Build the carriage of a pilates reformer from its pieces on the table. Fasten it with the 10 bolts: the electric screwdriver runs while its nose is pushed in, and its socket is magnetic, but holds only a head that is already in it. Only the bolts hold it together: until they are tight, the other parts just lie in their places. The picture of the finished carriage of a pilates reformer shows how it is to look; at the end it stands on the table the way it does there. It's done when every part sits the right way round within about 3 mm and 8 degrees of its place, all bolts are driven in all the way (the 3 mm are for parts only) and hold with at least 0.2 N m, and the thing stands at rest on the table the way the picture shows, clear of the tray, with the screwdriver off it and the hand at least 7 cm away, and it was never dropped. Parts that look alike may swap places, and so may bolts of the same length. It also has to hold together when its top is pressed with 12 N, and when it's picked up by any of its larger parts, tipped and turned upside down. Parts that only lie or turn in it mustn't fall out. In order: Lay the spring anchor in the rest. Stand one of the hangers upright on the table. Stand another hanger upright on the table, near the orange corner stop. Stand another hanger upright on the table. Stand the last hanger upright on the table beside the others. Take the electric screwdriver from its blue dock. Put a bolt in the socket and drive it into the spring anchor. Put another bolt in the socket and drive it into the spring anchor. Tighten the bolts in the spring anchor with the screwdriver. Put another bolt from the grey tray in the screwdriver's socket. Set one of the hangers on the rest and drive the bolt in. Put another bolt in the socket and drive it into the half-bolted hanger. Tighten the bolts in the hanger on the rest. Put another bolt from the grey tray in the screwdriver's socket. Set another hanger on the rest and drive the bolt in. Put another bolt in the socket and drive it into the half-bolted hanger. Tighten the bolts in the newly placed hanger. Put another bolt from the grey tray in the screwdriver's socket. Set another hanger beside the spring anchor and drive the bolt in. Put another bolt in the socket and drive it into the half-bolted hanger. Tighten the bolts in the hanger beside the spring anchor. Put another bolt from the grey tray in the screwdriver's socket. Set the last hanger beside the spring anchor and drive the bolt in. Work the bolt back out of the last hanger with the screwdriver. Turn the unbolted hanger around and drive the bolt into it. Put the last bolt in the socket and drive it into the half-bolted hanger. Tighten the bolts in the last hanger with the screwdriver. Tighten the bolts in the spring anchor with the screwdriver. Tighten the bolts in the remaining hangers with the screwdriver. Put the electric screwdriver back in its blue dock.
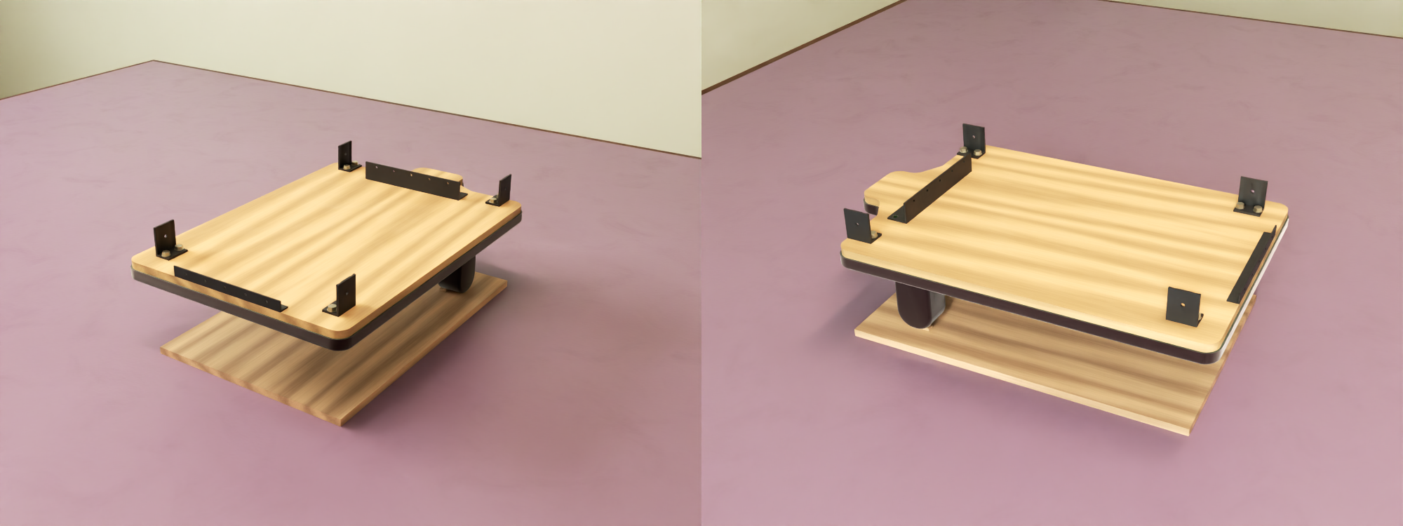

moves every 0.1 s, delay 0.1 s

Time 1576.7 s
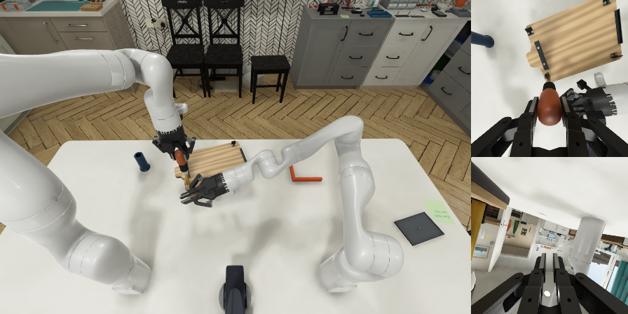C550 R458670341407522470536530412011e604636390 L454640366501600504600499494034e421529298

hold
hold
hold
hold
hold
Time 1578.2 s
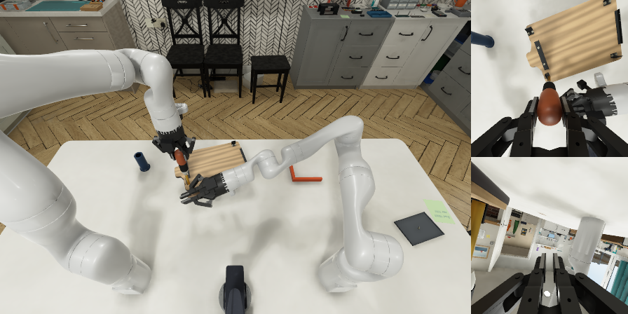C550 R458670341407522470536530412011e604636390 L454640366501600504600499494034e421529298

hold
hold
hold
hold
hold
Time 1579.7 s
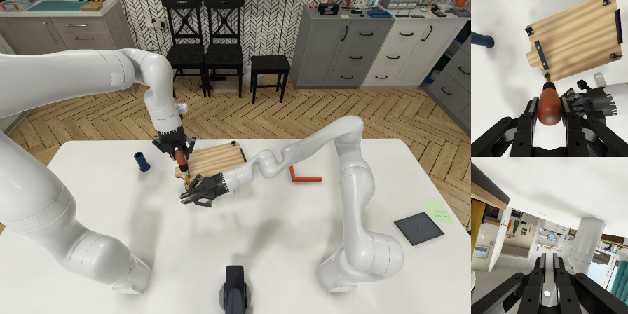C550 R458670341407522470536530412011e604636390 L454640366501600504600499494034e421529298

hold
hold
hold
hold
hold
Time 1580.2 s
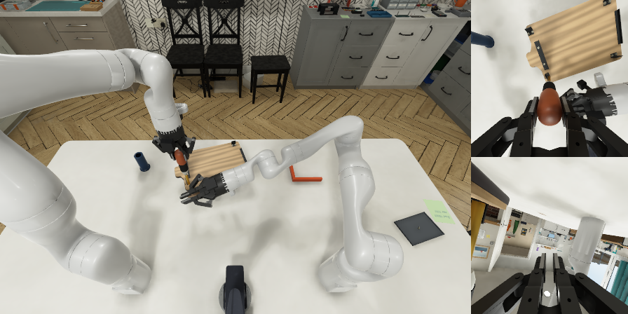C550 R458670341407522470536530412011e604636390 L454640366501600504600499494034e421529298

hold
hold
hold
hold
hold
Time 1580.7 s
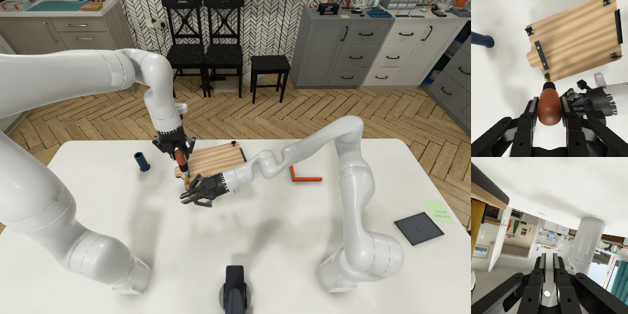C550 R458670341407522470536530412011e604636390 L454640366501600504600499494034e421529298

hold
hold
hold
hold
hold
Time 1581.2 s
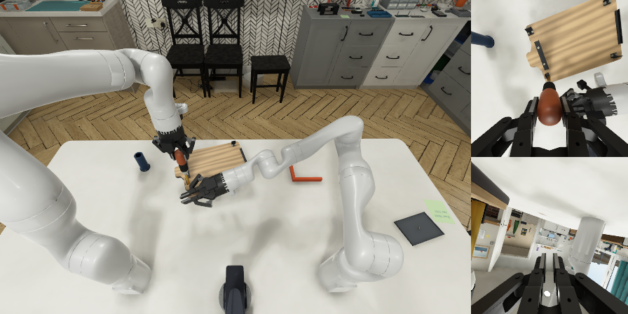C550 R458670341407522470536530412011e604636390 L454640366501600504600499494034e421529298

hold
hold
hold
hold
hold
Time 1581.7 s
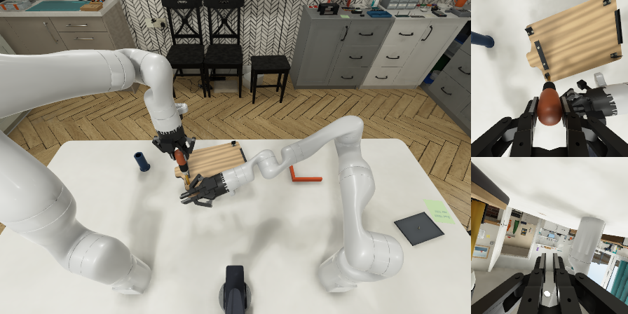C550 R458670341407522470536530412011e604636390 L454640366501600504600499494034e421529298

hold
hold
hold
hold
hold
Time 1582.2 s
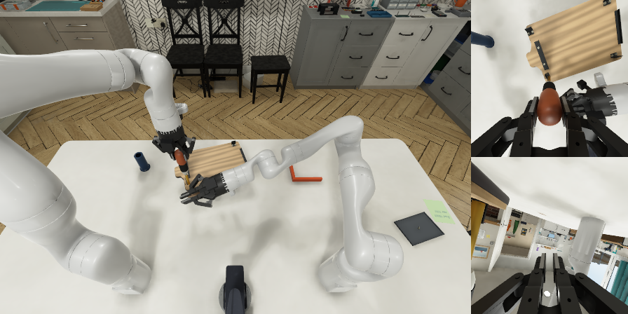C550 R458670341407522470536530412011e604636390 L454640366501600504600499494034e421529298

hold
hold
hold
hold
hold
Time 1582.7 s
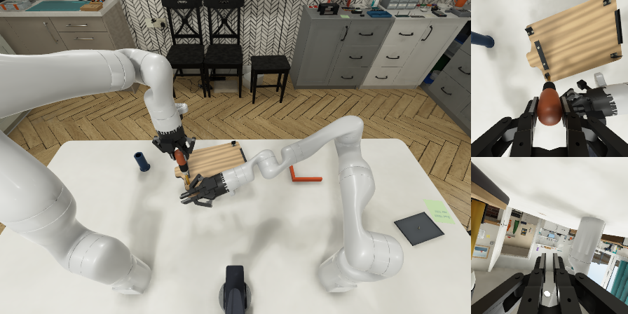C550 R458670341407522470536530412011e604636390 L454640366501600504600499494034e421529298

hold
hold
hold
hold
hold
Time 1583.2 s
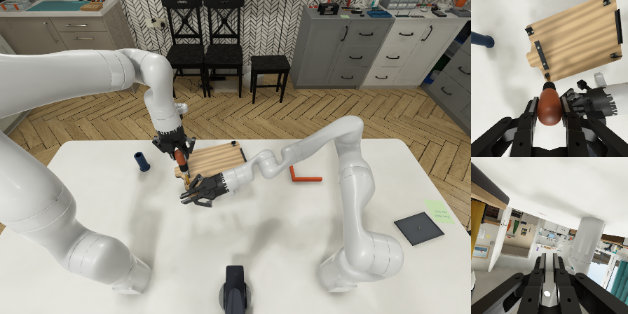C550 R458670341407522470536530412011e604636390 L454640366501600504600499494034e421529298

hold
hold
hold
hold
hold
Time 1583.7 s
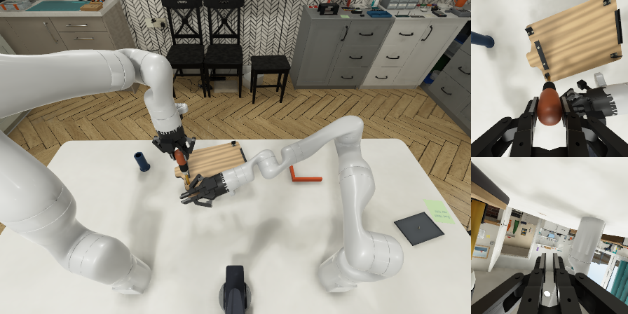C550 R458670341407522470536530412011e604636390 L454640366501600504600499494034e421529298

hold
hold
hold
hold
hold
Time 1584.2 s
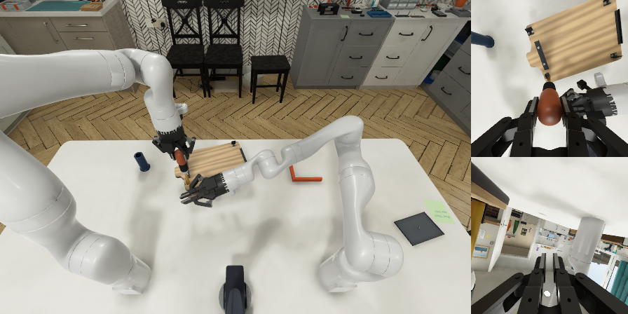C550 R458670341407522470536530412011e604636390 L454640366501600504600499494034e421529298

hold
hold
hold
hold
hold
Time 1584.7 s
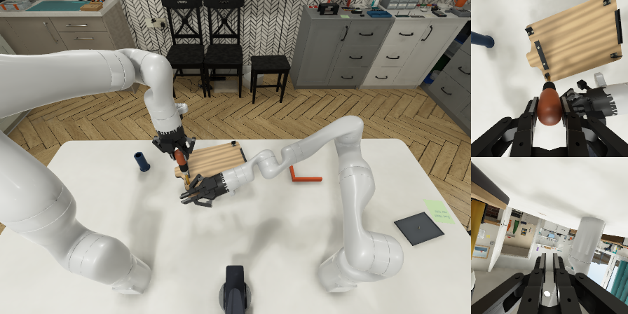C550 R458670341407522470536530412011e604636390 L454640366501600504600499494034e421529298

hold
hold
hold
hold
hold
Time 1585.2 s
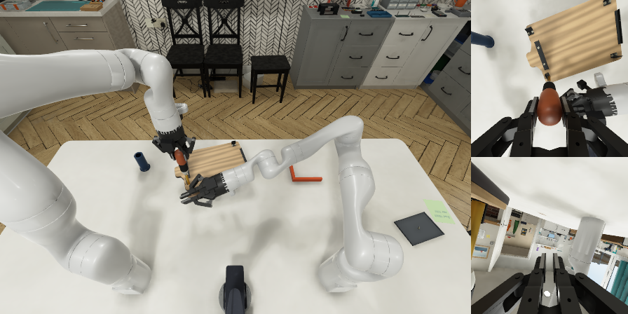C550 R458670341407522470536530412011e604636390 L454640366501600504600499494034e421529298

hold
hold
hold
hold
hold
